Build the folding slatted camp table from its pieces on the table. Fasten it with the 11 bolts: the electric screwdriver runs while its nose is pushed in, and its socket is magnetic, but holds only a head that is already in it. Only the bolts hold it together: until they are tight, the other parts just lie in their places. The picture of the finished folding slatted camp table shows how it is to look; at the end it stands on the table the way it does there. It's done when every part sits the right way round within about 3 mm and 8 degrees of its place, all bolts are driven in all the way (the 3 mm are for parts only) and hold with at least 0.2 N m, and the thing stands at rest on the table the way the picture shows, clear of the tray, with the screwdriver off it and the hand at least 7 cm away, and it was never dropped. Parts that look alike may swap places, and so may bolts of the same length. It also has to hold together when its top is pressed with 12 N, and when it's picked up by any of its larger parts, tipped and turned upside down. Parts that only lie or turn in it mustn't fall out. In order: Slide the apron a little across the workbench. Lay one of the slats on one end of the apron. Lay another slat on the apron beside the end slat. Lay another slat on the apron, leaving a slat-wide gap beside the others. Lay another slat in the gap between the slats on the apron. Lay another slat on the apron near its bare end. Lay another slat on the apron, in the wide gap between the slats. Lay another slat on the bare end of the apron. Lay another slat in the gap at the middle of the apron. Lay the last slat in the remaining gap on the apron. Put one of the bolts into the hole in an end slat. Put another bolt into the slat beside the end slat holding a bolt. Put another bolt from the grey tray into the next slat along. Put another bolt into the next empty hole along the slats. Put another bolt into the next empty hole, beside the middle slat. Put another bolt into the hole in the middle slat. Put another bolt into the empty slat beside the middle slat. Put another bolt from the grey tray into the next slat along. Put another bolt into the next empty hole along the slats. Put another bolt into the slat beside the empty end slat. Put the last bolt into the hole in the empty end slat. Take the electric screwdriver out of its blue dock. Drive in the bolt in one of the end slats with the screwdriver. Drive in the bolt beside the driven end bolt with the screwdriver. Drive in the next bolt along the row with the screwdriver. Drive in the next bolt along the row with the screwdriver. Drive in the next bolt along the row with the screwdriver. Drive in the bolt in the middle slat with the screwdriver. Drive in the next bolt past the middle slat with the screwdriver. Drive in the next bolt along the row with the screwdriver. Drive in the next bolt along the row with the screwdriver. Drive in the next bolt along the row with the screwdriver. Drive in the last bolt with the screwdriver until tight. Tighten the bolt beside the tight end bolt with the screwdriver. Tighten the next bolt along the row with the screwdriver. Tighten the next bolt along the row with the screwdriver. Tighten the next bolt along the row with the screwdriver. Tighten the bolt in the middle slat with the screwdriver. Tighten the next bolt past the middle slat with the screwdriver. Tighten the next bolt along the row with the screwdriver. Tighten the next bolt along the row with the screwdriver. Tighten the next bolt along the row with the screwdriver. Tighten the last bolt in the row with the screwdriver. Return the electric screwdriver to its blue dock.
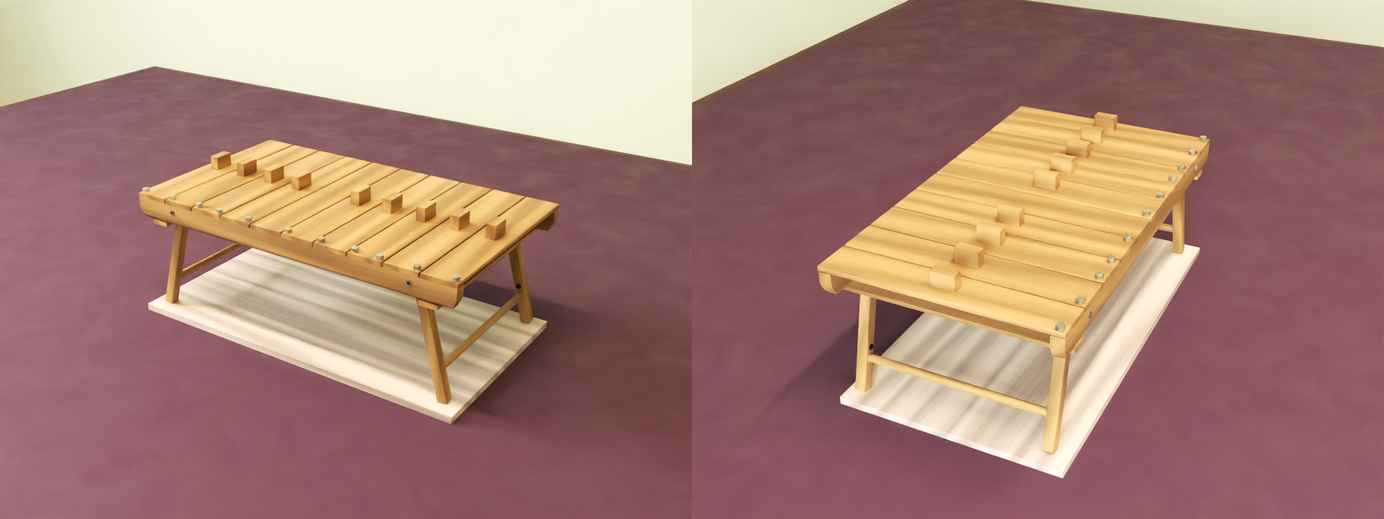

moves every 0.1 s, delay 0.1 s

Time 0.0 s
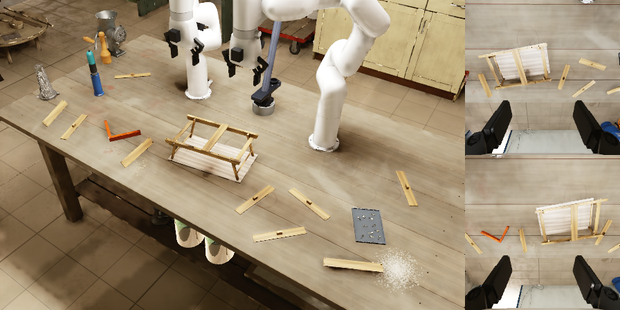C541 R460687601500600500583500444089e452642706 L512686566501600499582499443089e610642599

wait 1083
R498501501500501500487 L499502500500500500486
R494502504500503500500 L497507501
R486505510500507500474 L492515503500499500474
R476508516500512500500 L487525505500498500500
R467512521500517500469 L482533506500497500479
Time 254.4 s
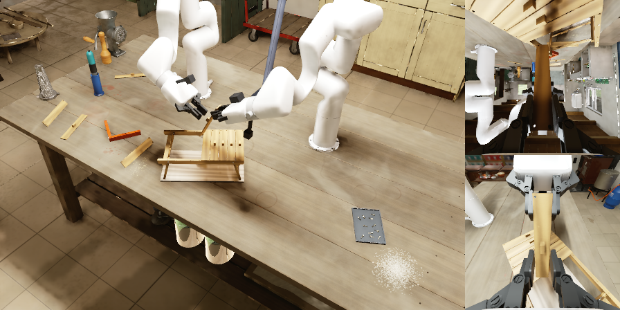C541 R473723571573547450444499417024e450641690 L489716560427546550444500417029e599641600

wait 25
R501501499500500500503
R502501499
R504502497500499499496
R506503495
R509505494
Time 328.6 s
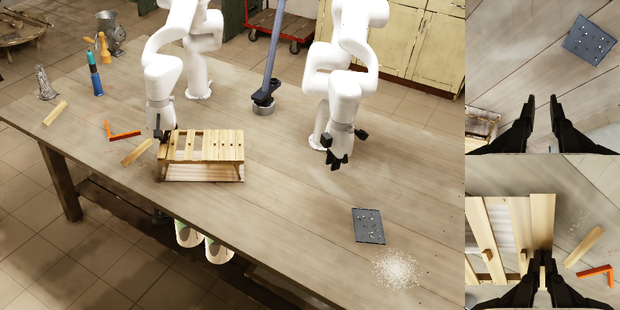C541 R438746563500600501400500501007e465649660 L585735517500600500536500407024e605642617

R500502502
R500504502
R500503501499499500500
R500504501
R500503501
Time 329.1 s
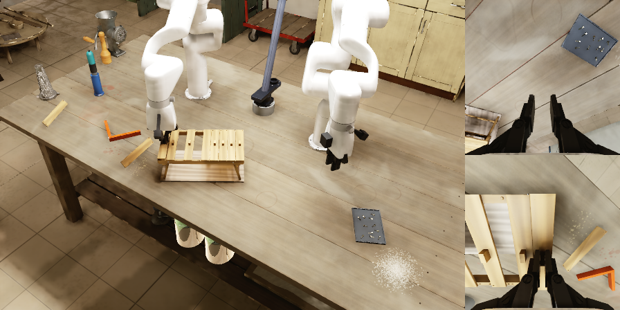C541 R438748564500600499400500500007e465649661 L585735517500600500536500407024e605642617

R500503501
R500502500
R500502500
hold
R500501500500500500515
R500501500500500500510
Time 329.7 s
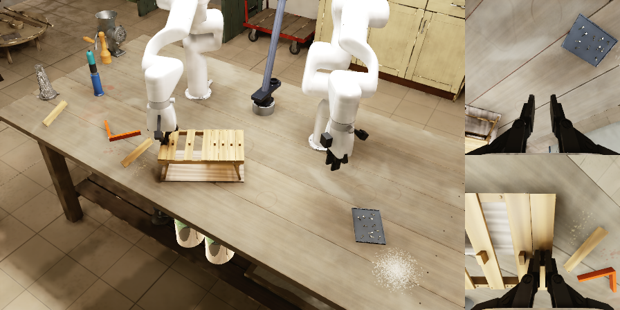C541 R439749564500600499400500500007e465649660 L585735517500600500536500407024e605642617

hold
hold
hold
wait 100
R500498500
R500496500
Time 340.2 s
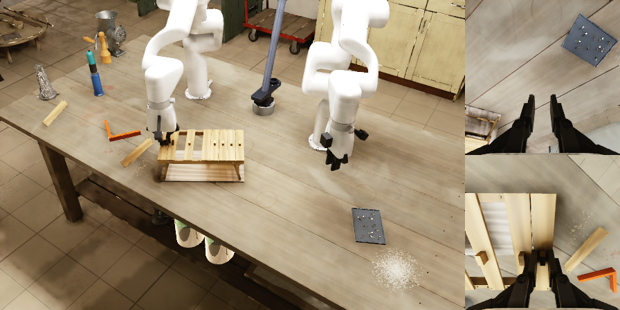C541 R439749564500600499400500500017e465649660 L585735517500600500536500407024e605642617

R499491500500501500500
R498488500500503499500
R496486500499509498500
R493488502499515497500e501498504
R489491503499524495500
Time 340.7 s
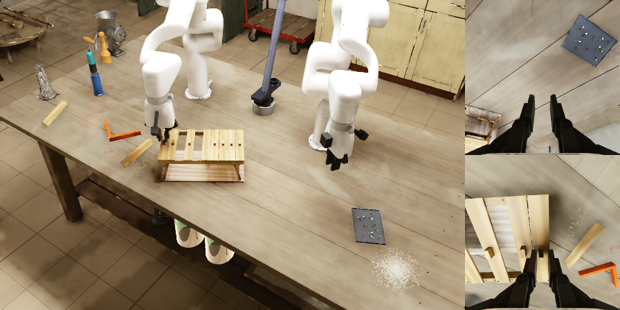C541 R437744564502600498401502512017e464648662 L585735517500600500536500407024e605642617

R487494504499530494500
R483497505500535493500
R482498505500538491504
R482499504500538490500
R482499504501538490500
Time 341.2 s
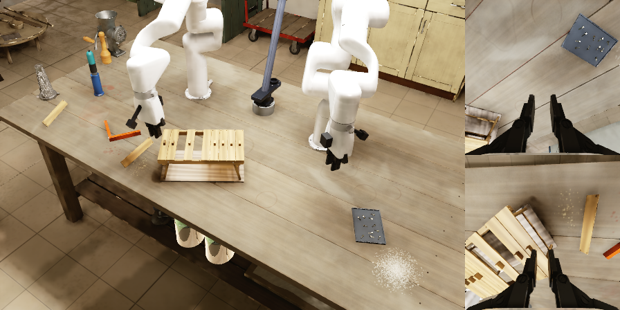C541 R429742567513599493426514566022e462647663 L585735517500600500536500407024e605642617

R483498504503538490496
R484498504503536490500
R482498504504537489500
R482498505505537488500
R484499504506536488500
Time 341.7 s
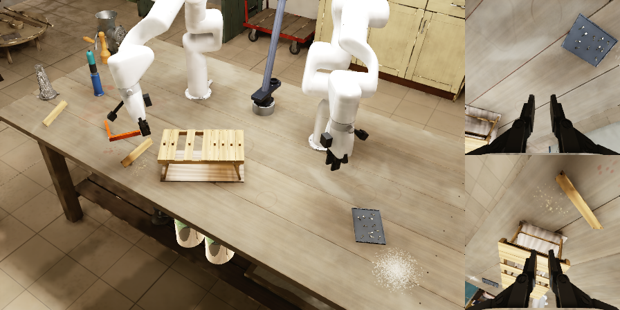C541 R421741569525596487486517598018e460648662 L585735517500600500536500407024e605642617

R482499504507537488500e498504493
R482502504507536487500
R484505503508535487504
R483511505509534486500
R483514504510534486500
